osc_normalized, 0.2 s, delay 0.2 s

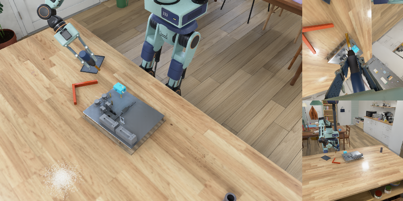R 569 27 956, -17 73 -66, -90 16 41, 29. Base. Camera 1016 913 1765, -45 -48 -75, -72 69 0

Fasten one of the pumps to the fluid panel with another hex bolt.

[0.107, 0.222, 0.074, 0.138, -0.225, 0.110, 1.00, 0.000, 0.000, 0.000]
